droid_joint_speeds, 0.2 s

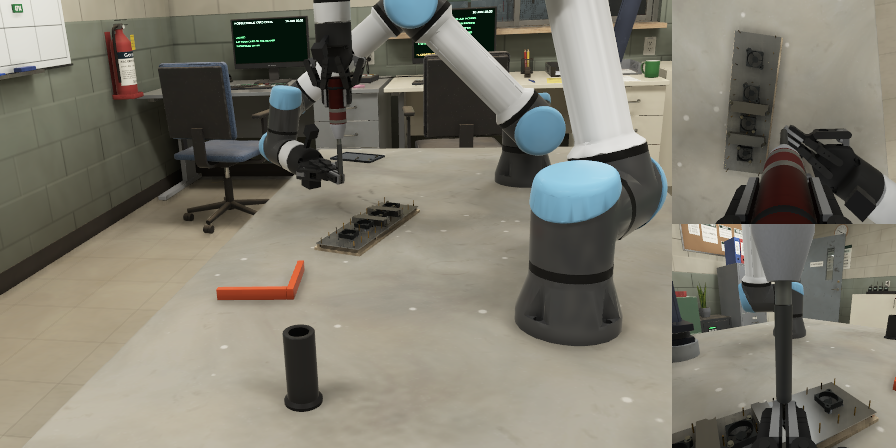R joints 6 44 84 47 40 8, 497 -54 105, -70 70 -11, 71 71 -1, 2. L joints 35 16 81 97 90 -65, 481 -38 286, -1 -1 -100, 98 -17 0, 36. Camera 209 1367 463, 19 -93 -31, -98 -18 -5

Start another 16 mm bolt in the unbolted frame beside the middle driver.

[0.00, 0.00, 0.00, 0.00, 0.00, 0.00, 0.99, 0.00, 0.00, -0.02, -0.02, 0.00, 0.00, 0.69]
